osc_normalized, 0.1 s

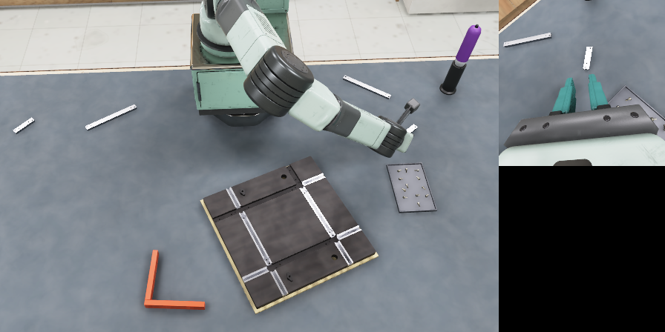R 198 396 64, -58 41 -71, 58 82 0, 26. Camera 1001 -31 1071, -58 3 -81, 5 100 0

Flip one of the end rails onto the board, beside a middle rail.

[-0.063, 0.061, -0.013, 0.052, 0.060, -0.088, 0.44]
